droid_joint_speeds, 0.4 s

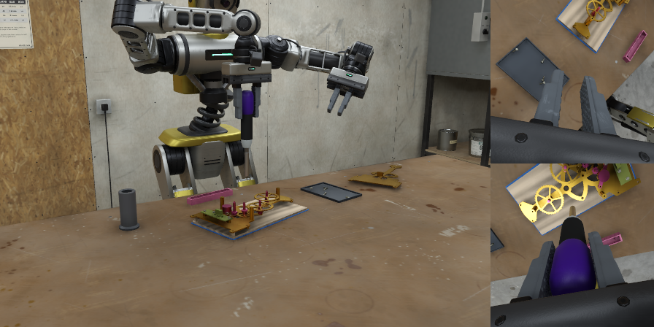R joints 113 27 -108 83 -69 85 52, 496 -123 256, 0 0 -100, 0 -100 0, 34. L joints 49 73 -42 118 -76 63 -8, 422 203 230, 27 -64 -72, -75 -61 25, 20. Torso joints 384. Base. Camera 1567 -702 450, -85 46 -25, 47 88 -1

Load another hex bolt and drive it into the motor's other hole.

[-0.08, 0.27, -0.06, -0.02, -0.12, -0.03, -0.27, 1.00, 0.64, 0.09, 0.10, 0.29, -0.48, 0.96, 1.34, 0.82, 0.000, 0.000, 0.000, 0.000]
